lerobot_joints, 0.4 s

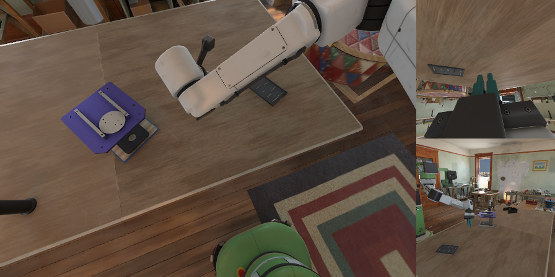R joints 31 91 -119 122 51 -97 -44, 831 48 113, 43 -45 -78, 63 77 -10, 10. Torso joints 386. Base. Head -20 68. Camera 495 176 521, 34 -13 -93, -34 -94 0
{"j1.pos": 31.0, "j2.pos": 90.8, "j3.pos": -119.3, "j4.pos": 122.3, "j5.pos": 50.8, "j6.pos": -96.6, "j7.pos": -44.1, "grip.pos": 11, "t1.pos": 385.9, "forward.pos": 0.0, "left.pos": 0.0, "turn_left.pos": 0.0, "pan.pos": -20.1, "tilt.pos": 68.5}

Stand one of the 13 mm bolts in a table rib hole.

{"j1.pos": 34.8, "j2.pos": 87.4, "j3.pos": -125.8, "j4.pos": 116.2, "j5.pos": 46.7, "j6.pos": -103.6, "j7.pos": -31.5, "grip.pos": 10, "t1.pos": 390.7, "forward.pos": 0.0, "left.pos": 0.0, "turn_left.pos": 0.0, "pan.pos": -20.2, "tilt.pos": 68.4}
